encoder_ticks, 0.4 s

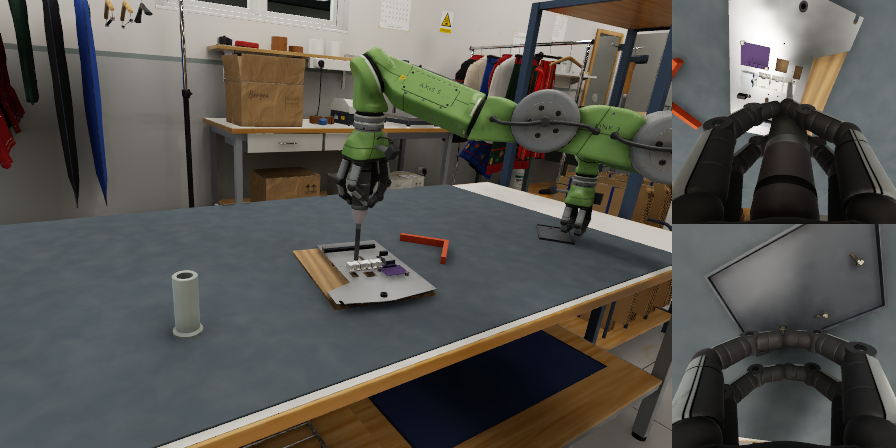R joints 6 -13 83 21 36 -112 106, 514 -242 21, -1 -1 -100, 27 -96 1, 0, tips 19 -6 130, 18 6 130, -18 5 130, -18 -6 129. L joints 34 31 54 22 55 -133 -72, 571 494 178, 9 -6 -99, -1 100 -6, 0, tips 22 3 141, 18 -9 143, -18 -8 143, -18 18 146. Torso joints 664. Base. Camera -129 990 404, 81 -50 -31, -51 -86 6
2111,1896,2997,2288,2459,768,3249,0,19,-6,130,18,6,130,-18,5,130,-18,-6,129,2432,2405,2666,2302,2676,532,1229,0,22,3,141,18,-9,143,-18,-8,143,-18,18,146,664,0,0,2048

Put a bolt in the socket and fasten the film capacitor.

2111,1894,3005,2286,2464,761,3253,0,18,2,125,18,-7,121,-18,-8,122,-18,6,122,2431,2405,2668,2302,2677,530,1230,0,18,-3,137,18,12,131,-18,12,131,-18,-11,131,664,0,0,2048
